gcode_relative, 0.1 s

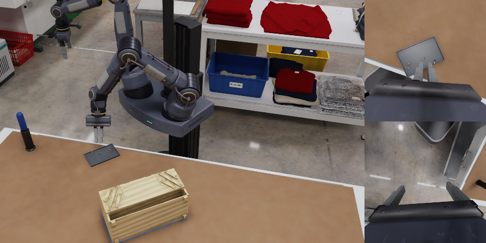R 235 -489 311, 0 0 -100, 71 71 0, 110. L 421 -42 67, 35 27 -90, 70 -71 6, 10. Base. Camera 1134 1082 1186, -60 -51 -62, -66 75 2

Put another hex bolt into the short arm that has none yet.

T1 G91 G1 X0.0 Y0.0 Z0.0 A0.0 B0.0 C0.0 S110.0
T2 G91 G1 X-0.4 Y1.0 Z2.0 A0.5 B1.6 C6.2 S10.1
